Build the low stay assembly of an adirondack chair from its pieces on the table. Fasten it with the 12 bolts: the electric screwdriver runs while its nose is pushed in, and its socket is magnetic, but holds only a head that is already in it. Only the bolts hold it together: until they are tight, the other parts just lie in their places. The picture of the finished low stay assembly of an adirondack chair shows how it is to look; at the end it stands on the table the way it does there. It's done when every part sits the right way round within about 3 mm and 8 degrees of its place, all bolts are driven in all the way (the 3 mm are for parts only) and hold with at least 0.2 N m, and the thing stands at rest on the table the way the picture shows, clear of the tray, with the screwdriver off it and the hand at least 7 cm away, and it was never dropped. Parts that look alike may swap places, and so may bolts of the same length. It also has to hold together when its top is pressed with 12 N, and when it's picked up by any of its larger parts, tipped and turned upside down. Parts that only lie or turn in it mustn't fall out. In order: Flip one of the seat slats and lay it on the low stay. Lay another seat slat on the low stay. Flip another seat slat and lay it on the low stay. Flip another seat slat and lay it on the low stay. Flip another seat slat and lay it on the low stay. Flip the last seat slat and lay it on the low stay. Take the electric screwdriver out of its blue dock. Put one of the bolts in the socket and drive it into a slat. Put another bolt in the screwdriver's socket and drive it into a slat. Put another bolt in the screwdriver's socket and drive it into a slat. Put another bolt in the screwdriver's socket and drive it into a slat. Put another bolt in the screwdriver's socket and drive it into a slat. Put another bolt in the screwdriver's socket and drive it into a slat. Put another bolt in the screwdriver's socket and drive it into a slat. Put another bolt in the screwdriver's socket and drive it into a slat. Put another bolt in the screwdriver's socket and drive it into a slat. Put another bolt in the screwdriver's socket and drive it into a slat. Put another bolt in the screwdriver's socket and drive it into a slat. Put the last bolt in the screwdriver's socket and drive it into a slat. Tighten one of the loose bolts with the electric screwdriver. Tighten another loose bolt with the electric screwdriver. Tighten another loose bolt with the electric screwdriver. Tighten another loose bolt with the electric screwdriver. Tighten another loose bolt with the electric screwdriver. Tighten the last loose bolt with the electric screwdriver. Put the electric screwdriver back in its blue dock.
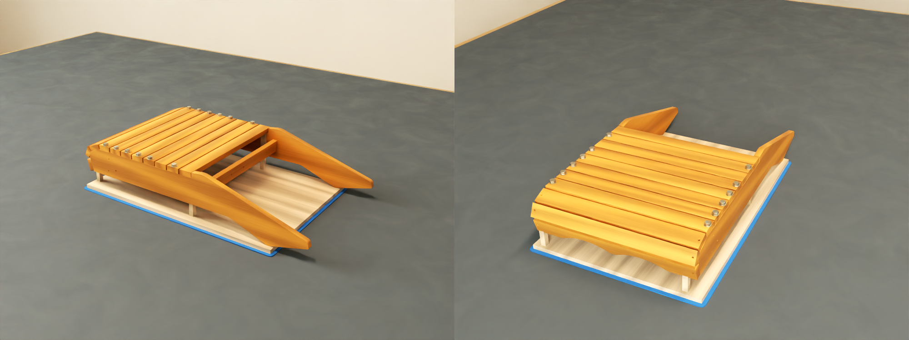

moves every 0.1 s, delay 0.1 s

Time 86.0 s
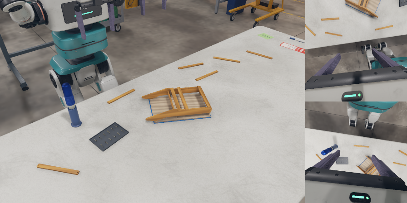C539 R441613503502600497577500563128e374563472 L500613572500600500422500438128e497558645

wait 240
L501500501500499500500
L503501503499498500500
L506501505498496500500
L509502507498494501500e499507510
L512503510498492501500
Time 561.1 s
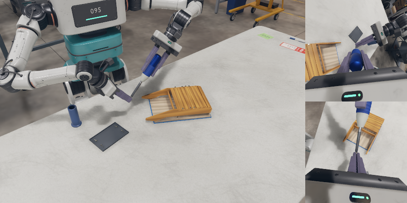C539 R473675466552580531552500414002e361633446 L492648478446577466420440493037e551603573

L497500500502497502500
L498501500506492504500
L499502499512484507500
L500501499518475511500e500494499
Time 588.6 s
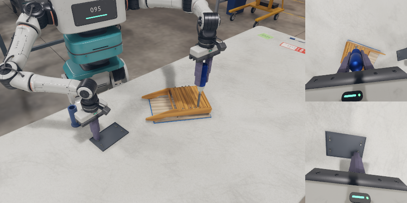C539 R437701431496600504433500426000e365626443 L552653468501600499419500441037e544591543

hold
hold
R499505500501500501514
R499505500501500501509
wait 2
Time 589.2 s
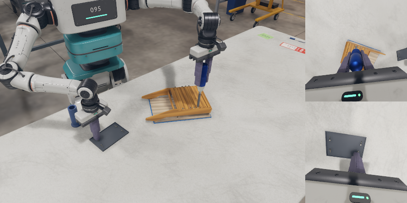C539 R437701431495600504433500426010e366626443 L552653468501600499419500441037e544591543

hold
hold
hold
hold
hold
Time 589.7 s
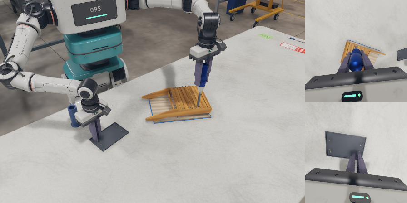C539 R437701431495600504433499426008e366626443 L552653468501600499419500441037e544591543

hold
R498504501501500501503
R496498500500500505503
R493491499500501509504
R494485498499501511504
R496483498499501511500
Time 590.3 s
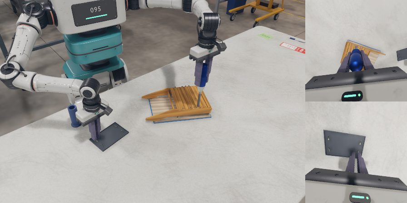C539 R435699431488599504433495426012e369625443 L552653468501600499419501441037e544591543

R497486499500500509500
R497491500500500506500
R498495500
R499498500500500501503
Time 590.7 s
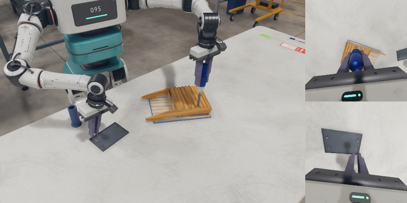C539 R434693431475597503434485427012e376622442 L552653468501600499419501442037e544590543

R500500500500500501500
hold
hold
R500500499500500500494
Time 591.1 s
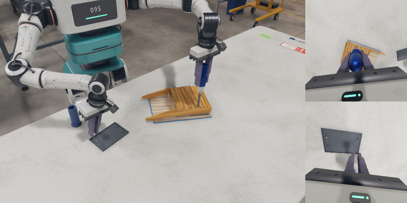C539 R434693431474596503434484427015e377622442 L552653468501600499419501441037e544591543

hold
hold
R500500500500500500504
hold
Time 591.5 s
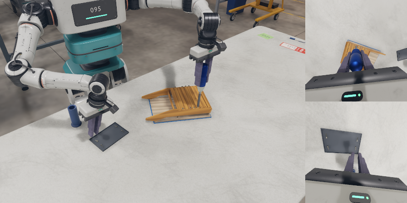C539 R434693430474596503434484427009e377622442 L552653468501600499419501441037e544591543

hold
hold
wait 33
R500505500496499496500
R502512499492497491500
